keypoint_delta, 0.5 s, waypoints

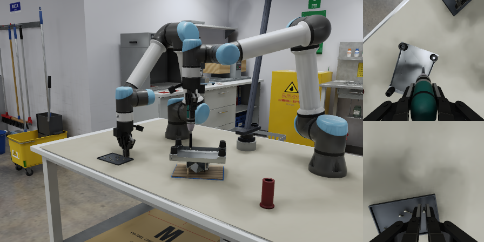R -255 463 1418, 0 100 0, 68 0 -74, 8. L 40 258 1314, 0 100 1, -19 -1 98, 35. Camera 503, 0 22 98, 100 0 0

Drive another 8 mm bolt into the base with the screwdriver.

R501509500496500503504500497 L502509499501500490497500509
